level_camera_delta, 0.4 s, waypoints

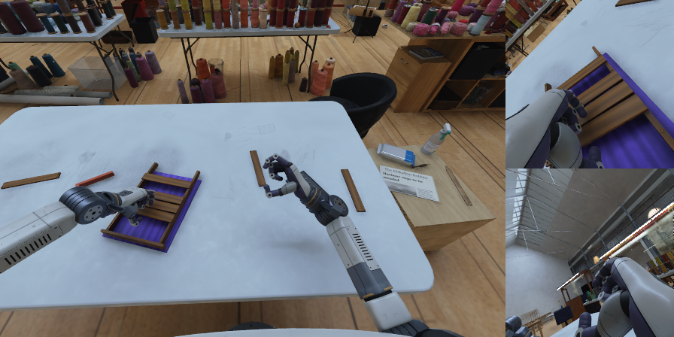R 25 459 363, -100 0 -5, -4 -64 77, 26, tips 16 19 106, 17 75 107, 6 44 74, -10 40 66, -21 39 60. L -357 638 352, 4 100 -5, -24 -4 -97, 30, tips 16 -16 108, 16 -78 109, 6 -43 74, -10 -40 66, -21 -39 60. Base. Head -3 49. Camera 684, 0 76 65, 100 0 0

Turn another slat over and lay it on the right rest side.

R500500500500500500499t500500500i500500500m500500500r500500500l500500500 L491499493497499505509t499506507i499495508m500500500r500500500l500499500 B500500500
